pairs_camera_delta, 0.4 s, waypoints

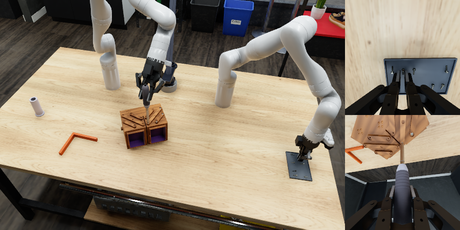R -109 -83 1127, -29 95 11, 90 31 -31, 29. L 592 190 1262, -1 71 70, -18 69 -70, 8. Camera 1046, 1 -71 -70

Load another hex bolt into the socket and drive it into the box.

R: position x=+2 y=+1 z=+1 rotation rx=-0.3 ry=-0.5 rz=+0.5 grip=-29 | L: position x=+0 y=+2 z=+2 rotation rx=+0.0 ry=-0.1 rz=-0.2 grip=+1
